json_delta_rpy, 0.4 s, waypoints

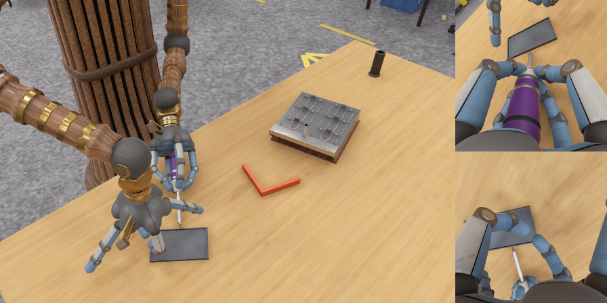R 724 -412 816, 0 0 -100, -99 15 0, 13, tips 0 -16 163, 146 0 158, 0 16 163, -146 0 157. L 619 -245 808, 75 -51 -43, -43 -86 26, 18, tips 0 19 177, 23 0 178, 1 -18 177, -15 0 177. Base. Camera 1260 -660 1630, -53 51 -68, 69 72 0

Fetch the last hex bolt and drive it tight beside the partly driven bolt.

{"right": {"position": {"x": -0.1, "y": -0.4, "z": -0.1}, "rotation": {"roll": -0.2, "pitch": -0.2, "yaw": -0.1}, "grip": 0.07, "thumb": {"thumb_x": 0.0, "thumb_y": -0.1, "thumb_z": 0.0}, "index": {"index_x": -1.4, "index_y": 0.0, "index_z": 0.9}, "middle": {"middle_x": 0.0, "middle_y": 0.1, "middle_z": 0.0}, "ring": {"ring_x": -0.5, "ring_y": 0.0, "ring_z": 0.1}}, "left": {"position": {"x": 4.0, "y": -3.6, "z": 0.3}, "rotation": {"roll": 0.1, "pitch": 0.1, "yaw": 0.0}, "grip": 0.01, "thumb": {"thumb_x": 3.0, "thumb_y": -14.8, "thumb_z": -8.9}, "index": {"index_x": -36.7, "index_y": -0.6, "index_z": -26.9}, "middle": {"middle_x": 8.4, "middle_y": 23.3, "middle_z": -16.0}, "ring": {"ring_x": 10.0, "ring_y": -1.0, "ring_z": -5.8}}, "base": {"forward": 0.0, "left": -0.3, "turn_left": 0.0}}
